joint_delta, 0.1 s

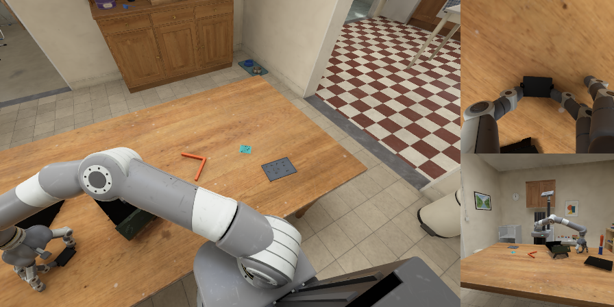R joints -40 68 45 60 -67 84 -74, 391 617 25, -5 -4 -100, -65 76 0, 48, tips 0 -38 176, 30 94 176, 0 34 178, -30 95 176. Torso joints 679. Base. Camera 8 125 781, 56 -26 -79, -42 -91 0

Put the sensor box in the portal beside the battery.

R510485502543492449547483t500505499i500500500m500493499r500501500 B500500500
